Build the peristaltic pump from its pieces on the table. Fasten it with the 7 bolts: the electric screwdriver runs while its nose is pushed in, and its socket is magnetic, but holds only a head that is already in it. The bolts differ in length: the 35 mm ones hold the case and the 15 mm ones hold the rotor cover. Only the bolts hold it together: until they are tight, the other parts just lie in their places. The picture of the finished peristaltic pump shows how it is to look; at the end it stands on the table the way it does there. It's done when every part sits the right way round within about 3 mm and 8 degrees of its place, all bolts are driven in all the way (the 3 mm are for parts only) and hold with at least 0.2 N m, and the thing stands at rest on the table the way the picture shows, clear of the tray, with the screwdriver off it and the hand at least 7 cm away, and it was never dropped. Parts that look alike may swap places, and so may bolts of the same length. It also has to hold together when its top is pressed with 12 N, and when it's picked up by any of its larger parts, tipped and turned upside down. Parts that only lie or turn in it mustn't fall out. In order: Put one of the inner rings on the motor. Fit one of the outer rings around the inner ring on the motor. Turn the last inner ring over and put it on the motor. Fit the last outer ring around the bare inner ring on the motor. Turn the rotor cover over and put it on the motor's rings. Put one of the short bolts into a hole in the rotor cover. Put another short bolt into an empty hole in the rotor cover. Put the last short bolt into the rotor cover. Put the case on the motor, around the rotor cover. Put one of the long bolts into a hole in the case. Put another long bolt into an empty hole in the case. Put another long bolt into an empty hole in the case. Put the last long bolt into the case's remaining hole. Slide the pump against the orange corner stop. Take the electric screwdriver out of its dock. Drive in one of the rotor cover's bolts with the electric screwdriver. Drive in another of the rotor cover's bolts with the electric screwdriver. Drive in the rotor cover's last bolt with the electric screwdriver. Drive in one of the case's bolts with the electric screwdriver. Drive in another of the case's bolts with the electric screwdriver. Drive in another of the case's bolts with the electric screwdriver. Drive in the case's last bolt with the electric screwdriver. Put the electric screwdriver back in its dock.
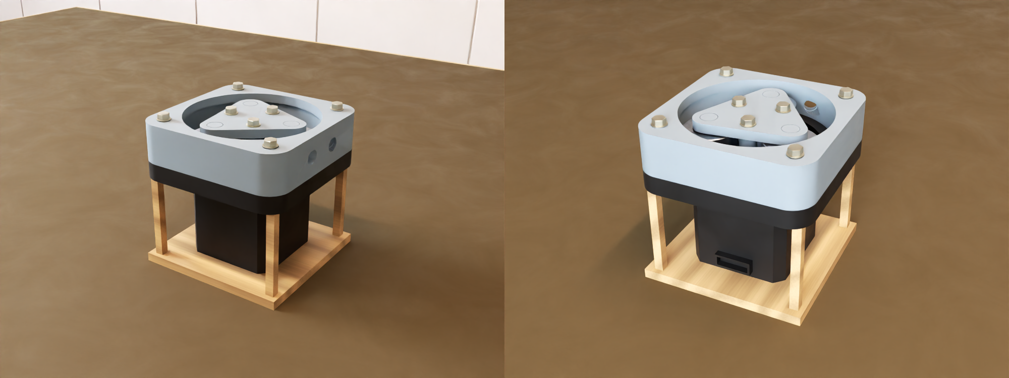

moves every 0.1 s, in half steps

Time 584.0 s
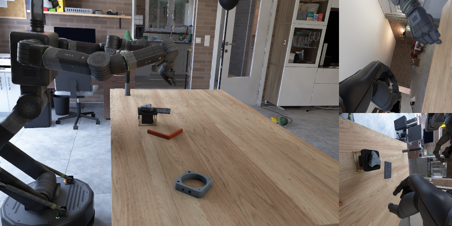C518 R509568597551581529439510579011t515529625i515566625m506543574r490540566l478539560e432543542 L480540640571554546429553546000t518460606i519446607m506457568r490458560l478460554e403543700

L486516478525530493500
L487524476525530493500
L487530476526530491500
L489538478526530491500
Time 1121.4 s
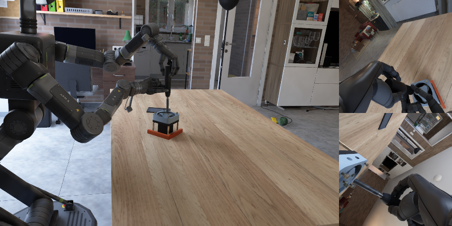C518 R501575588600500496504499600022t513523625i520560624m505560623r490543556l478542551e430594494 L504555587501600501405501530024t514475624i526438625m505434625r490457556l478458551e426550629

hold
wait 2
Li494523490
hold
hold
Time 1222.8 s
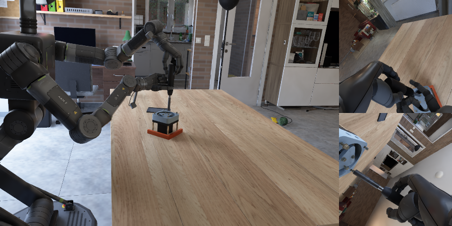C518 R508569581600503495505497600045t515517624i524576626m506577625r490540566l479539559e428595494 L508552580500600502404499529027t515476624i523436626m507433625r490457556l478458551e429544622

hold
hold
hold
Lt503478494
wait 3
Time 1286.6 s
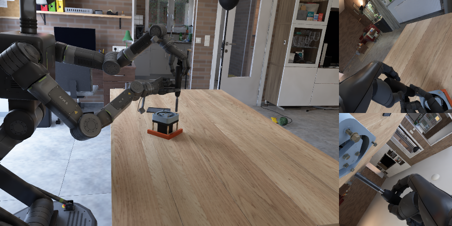C518 R515572585600494497503498600022t515527624i524564625m506565625r490543556l478542551e427596500 L516554584507600504405505529025t516474624i524436626m507432625r490457556l478458551e430550613

R481490472503500499500 L483484471i498514495
R476490464t506533487 L478484465503500499500e501496498
R472494459 L474488457e501496503
R469498457 L472492456501502498500
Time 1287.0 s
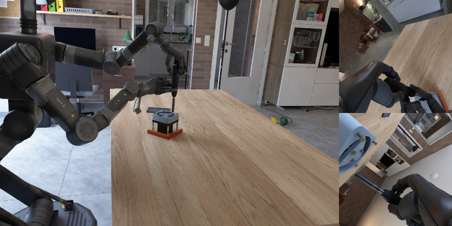C518 R511571579600494496503497600022t515527624i525563625m506565625r490543556l478542551e425598494 L512553578506600505404505529025t516474624i524437625m507432625r490457556l478458551e430549613

R471500458 L471494458
R473500462 L473496462e499502497
R477502470 L477498470
R483502479 L485498480e499494504
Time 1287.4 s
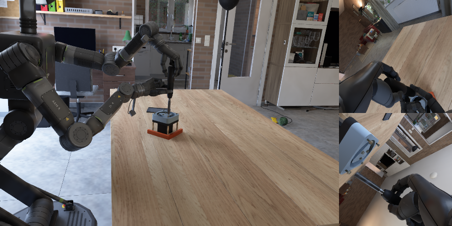C518 R506571572600494496503497600022t515527624i525563625m506565625r490543556l478542551e422600486 L507553570507600506405505529025t516474624i524437625m507432625r490457556l478458551e430550613

R491504489 L491500489
R496500495 L495498497
hold
Ri495480492
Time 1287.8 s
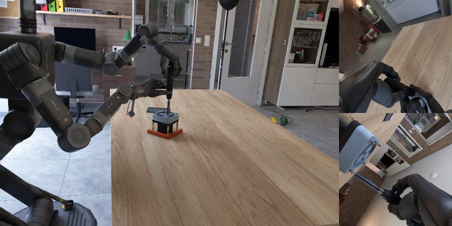C518 R505572570600494496504497600022t516527624i525563625m506564625r490543556l478542551e421600484 L506554568507600505405505529025t516474624i524437625m507432625r490457556l478458551e430550613

R497498501
hold
Ri498480492
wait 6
Rt506533487
Lt501468487
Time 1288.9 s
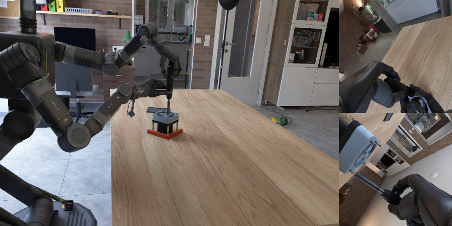C518 R505572570600494496504497600022t515527624i523563625m506565625r490543556l478542551e421600484 L506554568507600505405505529025t516474624i524437625m507432625r490457556l478458551e430550613

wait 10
Lt500468488i497514495
hold
hold
Rt505533487
hold
hold
hold
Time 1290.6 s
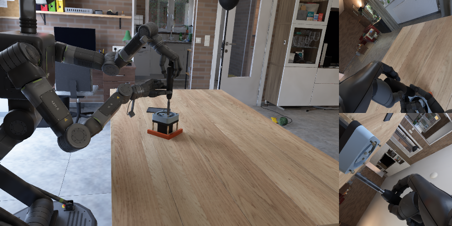C518 R505572570600494496504497600022t515527624i523563625m506565625r490543556l478542551e421600484 L506554569507600505405505529025t516474624i524436625m507432625r490457556l478458551e430550613

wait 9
L497496501
R496500499 L497498501498500499500t499468487
R497502501 L496500502
R498502499498500499500 L498500503
R498502499 L499500502
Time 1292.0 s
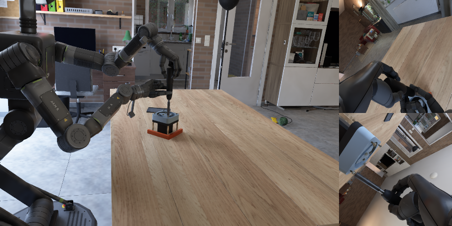C518 R505573570600494496504497600022t515527624i523563625m506565625r490543556l478542551e421601484 L506554569507600504405505529025t516474624i524436625m507432625r490457556l478458551e429551613

R498502499 L497502501
R496502499
R496500499 L496498499
L496498499
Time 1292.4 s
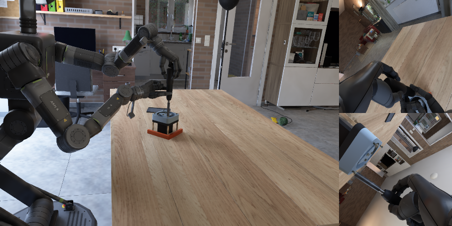C518 R505574570600494496504498600022t515527624i523563625m506565625r490543556l478542551e420601484 L506555569507600504405505529025t516474624i524436625m507432625r490457556l478458551e429552614

R498500499
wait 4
L499498502
hold
hold
R498502499 L497500501
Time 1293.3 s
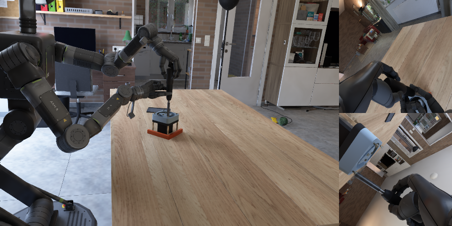C518 R505574570600494496504498600022t514527624i523563625m505565625r490543556l478542551e420601484 L506555569507600504405505529025t516474624i524436625m507432625r490457556l478458551e429552613

L497502501
R498502499
R498502499 L499502502
R498504499
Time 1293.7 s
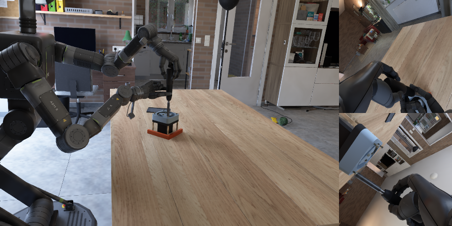C518 R505574570600493496504498600022t514527624i523563625m505565625r490543556l478542551e420601484 L506556568507600504405506529025t516474624i524437625m507432625r490457556l478458551e429552614

Rm500484492 L499504502
hold
R500504500
hold
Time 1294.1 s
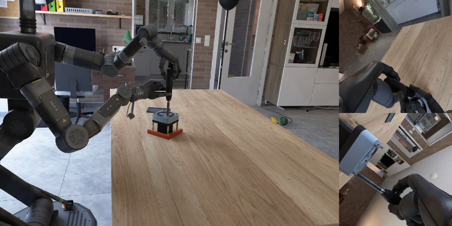C518 R505574570600493496504498600022t515527624i523564625m506565625r490543556l478542551e420601484 L506556569507600504405505529025t516474624i524437625m507432625r490457556l478458551e429552614

L500502500
R497504498 L498502499
Rt506533487m499484493 L497502501
R498506499
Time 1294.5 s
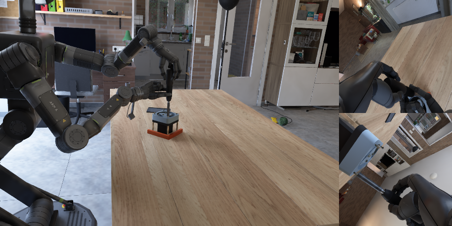C518 R505575570600493496504498600022t515527624i523563625m506565625r490543556l478542551e419602484 L506556568507600504405505529025t516475624i524437625m507433624r490457556l478458551e429553613

L499502502m499518492
hold
L499504502
R497506498
